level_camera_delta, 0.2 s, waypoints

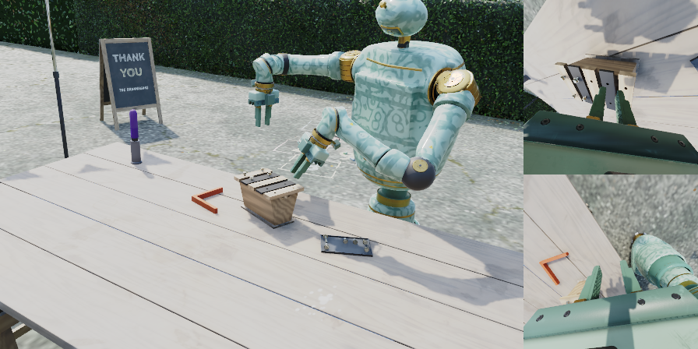R 23 457 1648, 0 100 0, 78 0 63, 34. L 132 528 1334, -49 87 9, 31 27 -91, 18. Base. Camera 692, 2 38 93, 100 -4 0

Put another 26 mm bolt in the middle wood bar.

R500500500500500500500 L534502462522483484500 B500500500
